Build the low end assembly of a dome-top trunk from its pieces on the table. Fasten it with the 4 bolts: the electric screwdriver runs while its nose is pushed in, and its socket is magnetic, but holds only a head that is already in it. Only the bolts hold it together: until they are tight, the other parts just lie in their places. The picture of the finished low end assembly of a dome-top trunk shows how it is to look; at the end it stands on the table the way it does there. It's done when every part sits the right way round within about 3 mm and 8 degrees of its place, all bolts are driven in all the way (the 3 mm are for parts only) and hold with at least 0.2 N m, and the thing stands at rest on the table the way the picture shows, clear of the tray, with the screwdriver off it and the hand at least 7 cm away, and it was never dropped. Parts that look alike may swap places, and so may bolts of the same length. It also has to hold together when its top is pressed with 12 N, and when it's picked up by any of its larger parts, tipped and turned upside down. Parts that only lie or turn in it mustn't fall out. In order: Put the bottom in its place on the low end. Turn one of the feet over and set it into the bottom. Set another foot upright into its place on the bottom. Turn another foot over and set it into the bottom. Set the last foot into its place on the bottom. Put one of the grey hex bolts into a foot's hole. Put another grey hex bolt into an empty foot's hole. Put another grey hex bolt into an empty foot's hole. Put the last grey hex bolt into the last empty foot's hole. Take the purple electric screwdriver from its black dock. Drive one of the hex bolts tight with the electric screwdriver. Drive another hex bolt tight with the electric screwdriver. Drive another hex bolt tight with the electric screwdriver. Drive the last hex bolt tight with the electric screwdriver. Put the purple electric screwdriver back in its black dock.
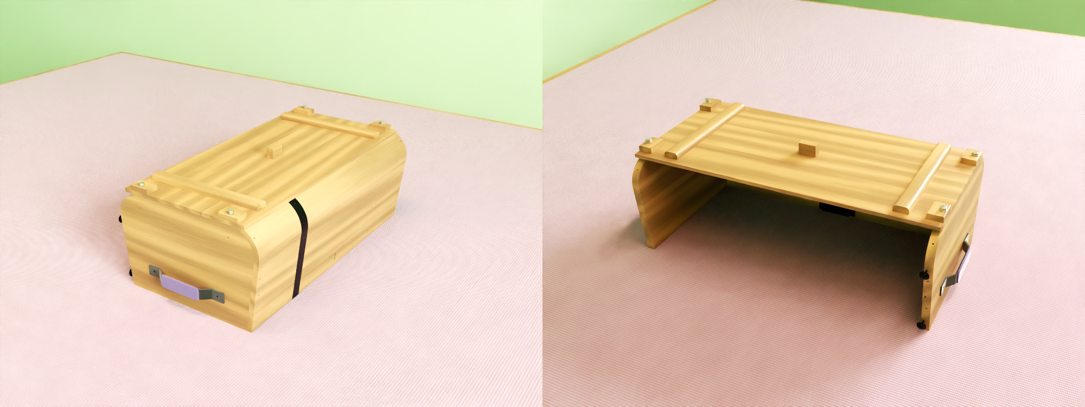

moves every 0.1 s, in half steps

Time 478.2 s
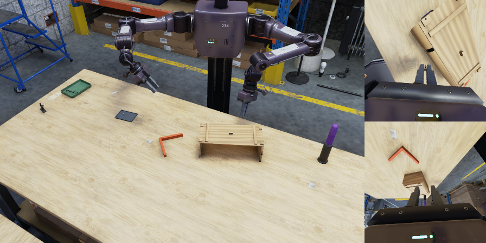C540 R458735588562576483526501596029e415686675 L568767571482594470430466438006e650690612

hold
hold
hold
hold
hold
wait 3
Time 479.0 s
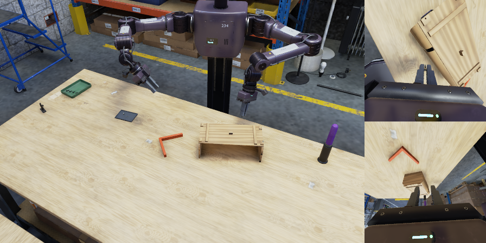C540 R457735588563576482526501596029e415686675 L567767571482594470429466438006e650690612

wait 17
L504498501501498502500
L510496494507492506500
L518492486513486512500
L531488477522476518500
L539486471527470524500
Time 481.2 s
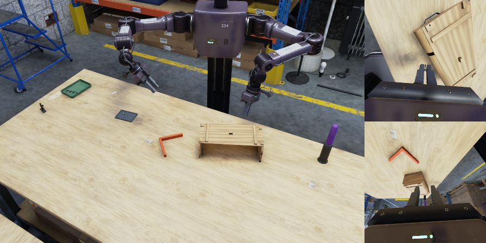C540 R457735588563576482526501596029e415686675 L570766568478594476437467430006e654690615

L540486467530466527500
L540486465530464527500
L540484465530464527500
L540486467532464527500
L538488466530466527500
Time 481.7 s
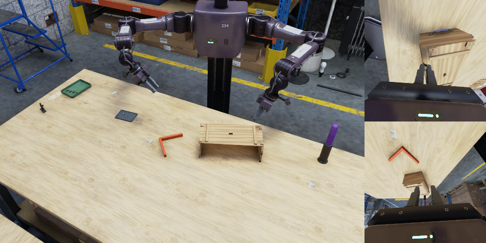C540 R457735588563576482526501596029e415686675 L582761557457590494476483405006e658691620

L536494466528468526500
L530500471523472523500
L522506479518478517500
L510514492512486509500
L502516501
